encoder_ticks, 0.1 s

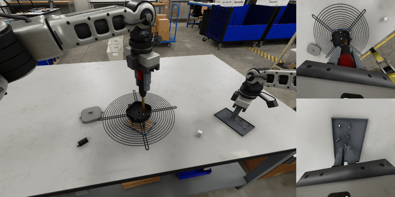R joints 93 43 -126 54 -67 65 139, 543 -411 791, -1 -1 -100, -72 69 0, 11. L joints 99 10 -88 70 -83 96 10, 504 19 988, 1 0 -100, -77 -64 0, 35. Torso joints 359. Base. Head 0 40. Camera 125 0 1242, 77 0 -64, 0 -100 0
3110,2537,613,2661,1290,2785,3629,11,3180,2167,1042,2842,1108,3140,2157,35,359,0,0,2048,2048,2503

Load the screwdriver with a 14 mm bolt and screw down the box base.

3110,2537,613,2662,1290,2785,3630,10,3180,2168,1042,2845,1108,3140,2158,25,359,0,0,2048,2047,2503
